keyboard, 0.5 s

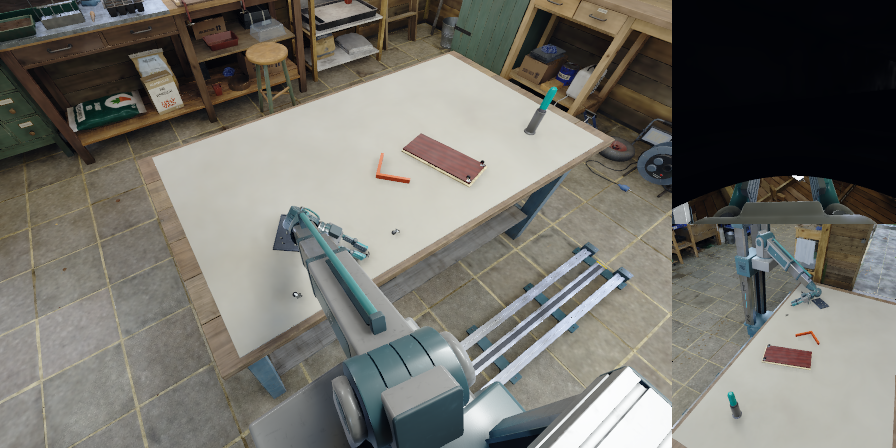R 80 877 560, 89 36 -28, 30 0 95, 20. Base. Camera 902, 0 79 61, 100 0 0

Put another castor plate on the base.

> f3
